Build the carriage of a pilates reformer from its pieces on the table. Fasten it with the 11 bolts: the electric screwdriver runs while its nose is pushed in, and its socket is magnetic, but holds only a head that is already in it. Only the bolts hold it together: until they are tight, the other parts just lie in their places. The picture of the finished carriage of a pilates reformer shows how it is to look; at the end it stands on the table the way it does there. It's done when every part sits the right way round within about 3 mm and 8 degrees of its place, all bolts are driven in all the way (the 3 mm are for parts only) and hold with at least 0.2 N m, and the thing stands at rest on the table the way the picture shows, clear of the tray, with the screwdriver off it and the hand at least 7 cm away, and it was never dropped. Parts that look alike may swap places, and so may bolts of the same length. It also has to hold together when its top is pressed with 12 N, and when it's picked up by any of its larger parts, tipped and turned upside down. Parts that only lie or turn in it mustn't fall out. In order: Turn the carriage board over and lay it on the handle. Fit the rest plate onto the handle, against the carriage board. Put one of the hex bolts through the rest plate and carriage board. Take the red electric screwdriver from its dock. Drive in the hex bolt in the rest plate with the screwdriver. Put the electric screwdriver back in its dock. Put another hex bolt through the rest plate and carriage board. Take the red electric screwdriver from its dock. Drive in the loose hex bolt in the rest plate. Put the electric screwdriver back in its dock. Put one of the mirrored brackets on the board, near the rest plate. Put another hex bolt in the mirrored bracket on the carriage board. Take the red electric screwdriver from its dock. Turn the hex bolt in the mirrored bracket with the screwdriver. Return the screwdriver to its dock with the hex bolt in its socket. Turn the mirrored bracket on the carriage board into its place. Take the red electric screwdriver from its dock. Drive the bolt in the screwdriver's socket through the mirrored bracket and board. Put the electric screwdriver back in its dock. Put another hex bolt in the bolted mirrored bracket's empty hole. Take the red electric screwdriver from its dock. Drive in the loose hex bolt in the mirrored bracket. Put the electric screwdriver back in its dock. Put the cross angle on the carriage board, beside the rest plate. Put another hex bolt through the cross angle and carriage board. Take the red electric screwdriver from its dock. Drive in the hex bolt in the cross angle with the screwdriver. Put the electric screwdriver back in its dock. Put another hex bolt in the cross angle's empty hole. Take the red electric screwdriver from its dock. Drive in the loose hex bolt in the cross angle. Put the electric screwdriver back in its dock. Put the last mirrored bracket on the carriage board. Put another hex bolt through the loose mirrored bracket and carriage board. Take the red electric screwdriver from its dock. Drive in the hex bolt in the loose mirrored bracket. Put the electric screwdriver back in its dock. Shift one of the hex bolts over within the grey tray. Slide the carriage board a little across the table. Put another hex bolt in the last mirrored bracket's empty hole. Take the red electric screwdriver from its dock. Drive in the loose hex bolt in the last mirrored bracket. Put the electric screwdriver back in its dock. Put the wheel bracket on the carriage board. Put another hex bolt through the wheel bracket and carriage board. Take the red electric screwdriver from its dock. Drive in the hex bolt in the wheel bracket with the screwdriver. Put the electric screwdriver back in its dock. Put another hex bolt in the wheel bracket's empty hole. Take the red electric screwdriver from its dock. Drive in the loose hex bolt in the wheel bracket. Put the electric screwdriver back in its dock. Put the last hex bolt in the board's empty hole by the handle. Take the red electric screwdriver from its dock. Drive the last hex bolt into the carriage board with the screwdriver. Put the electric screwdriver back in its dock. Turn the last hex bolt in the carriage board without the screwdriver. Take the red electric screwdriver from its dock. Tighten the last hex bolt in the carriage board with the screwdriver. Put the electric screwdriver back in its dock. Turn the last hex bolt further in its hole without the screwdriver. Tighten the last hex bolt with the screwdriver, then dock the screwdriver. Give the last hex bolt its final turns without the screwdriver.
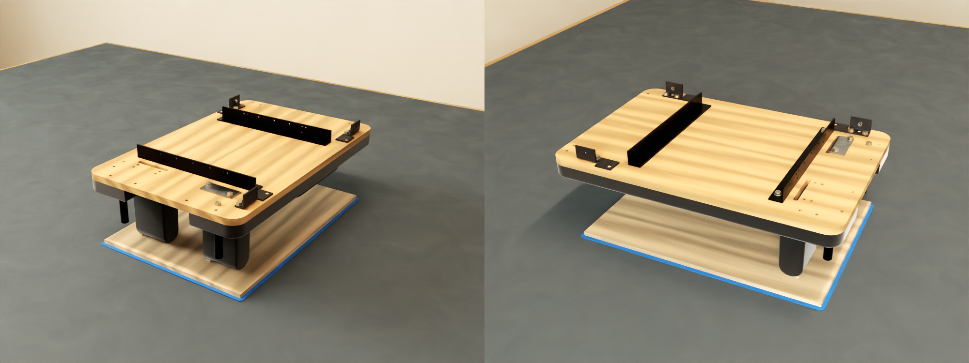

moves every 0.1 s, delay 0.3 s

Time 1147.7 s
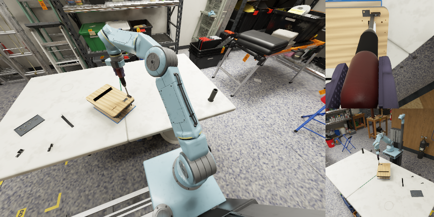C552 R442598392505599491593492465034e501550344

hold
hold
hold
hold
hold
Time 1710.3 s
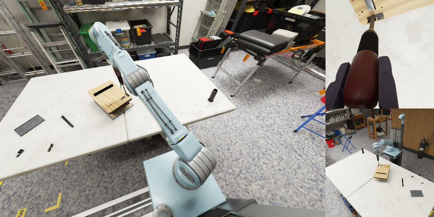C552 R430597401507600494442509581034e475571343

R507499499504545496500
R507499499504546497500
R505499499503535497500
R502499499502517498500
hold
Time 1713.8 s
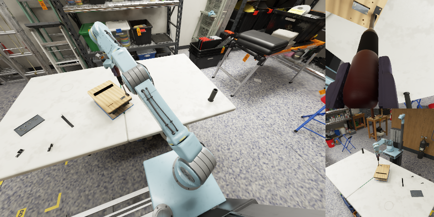C552 R432597401510599497504503600034e476566340

R498500499501493499500
R499500499501492500500
R499500500501492500500
R498500500501493500500
R498500500501493500500
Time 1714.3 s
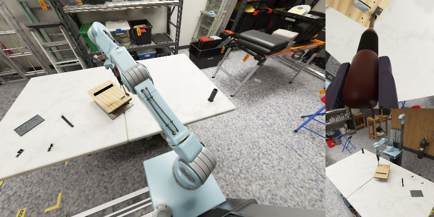C552 R431597400510599498490503599034e476565339

R498500499501492500500
R498500500500492500500
R498500500500493500500
R499499499501494500500
R499499499501496500500
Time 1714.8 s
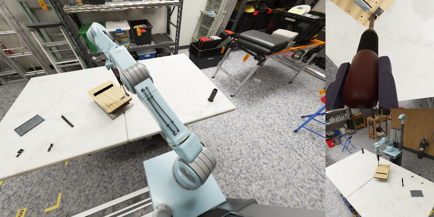C552 R431597400510599500476503597034e476563338

hold
hold
hold
hold
hold
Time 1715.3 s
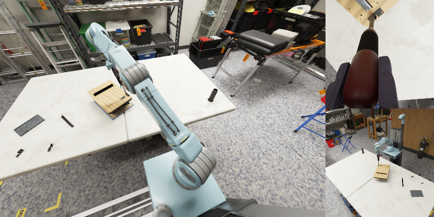C552 R430597399511599501467503594034e476563337

hold
hold
hold
hold
hold
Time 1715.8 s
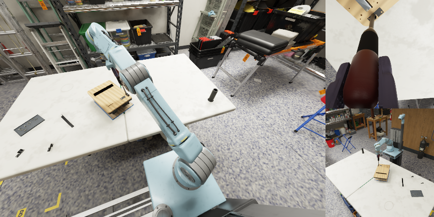C552 R430597399511599501467503594034e476563337

hold
hold
hold
hold
hold
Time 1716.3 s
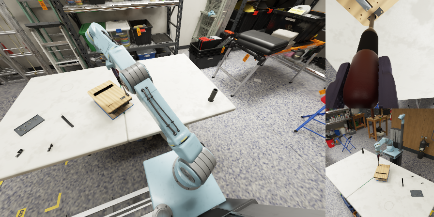C552 R430597399511599501467503594034e476563337

hold
hold
hold
hold
hold
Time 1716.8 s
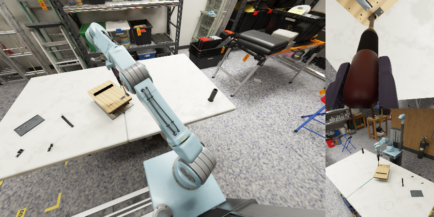C552 R430597399511599501467503594034e476563337

hold
hold
hold
hold
R500500501500499501500
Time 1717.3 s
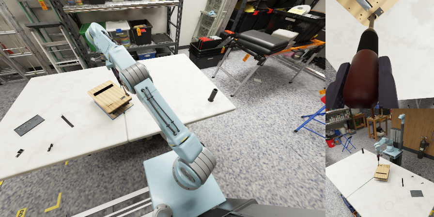C552 R430597399511599501467503594034e476563337

R499500500500497501500
R499500500500494501500
R498499499500493500500
R499499500500493501500
R499499499500493500500
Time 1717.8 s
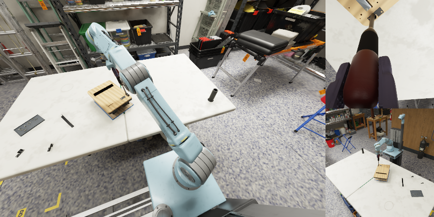C552 R430597399511599501465503594034e476562337

R499500499500492500500
R499500499500492500500
R499499499500493501500
R499499499500493501500
R499499499500493500500
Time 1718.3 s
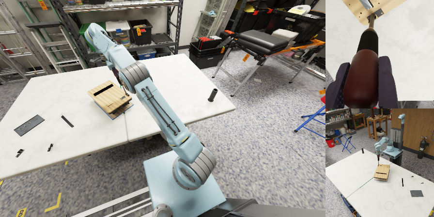C552 R430597398511599502452503588034e476561336

R499499499500493500500
R499500499500493501500
R499500499500492501500
R499500499500492501500
R498500498500493500500
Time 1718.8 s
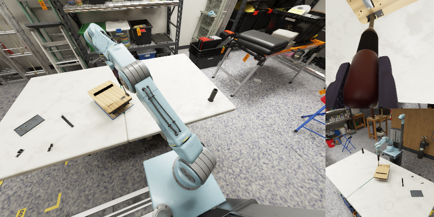C552 R429597398510599503441504581034e477559335

R498500498500493501500
R498500498500493501500
R498500498499493501500
R498500498499493501500
R499500499499492501500
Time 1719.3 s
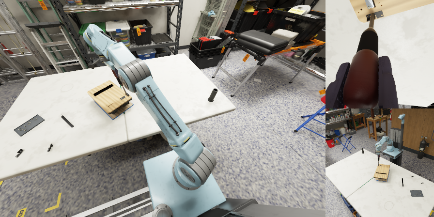C552 R429597397510599505430504571034e477557334

R499499499499492501500
R499499499499493501500
R500499498500493501500
R500499498500493501500
hold
